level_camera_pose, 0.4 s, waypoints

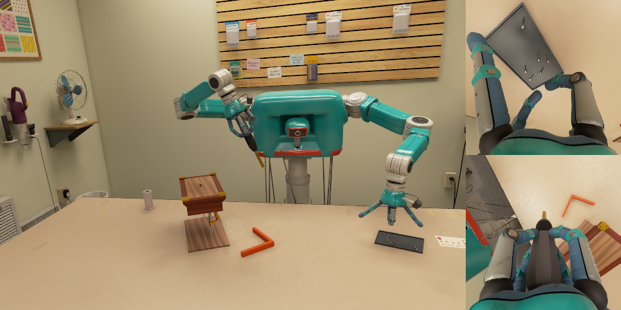R 33 251 1213, 39 92 -5, -92 38 -6, 25, tips 0 -19 122, 19 0 122, 0 19 123, -18 0 122. L 510 571 1042, -7 100 1, -34 -1 -94, 12, tips 0 12 111, 93 0 111, 0 -13 111, -96 0 109. Base. Camera 643, -2 27 96, 100 7 0
R508563553539592495408538494025t500500500i500500500m500500500r500500500 L628643510493600501466499406012t500500500i500500500m500500500r500500500 B500500500

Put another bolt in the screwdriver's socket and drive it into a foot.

R486561558528596497404528507010t501524485i466497476m506466476r529497481 L630649510499600500465500406012i502500498
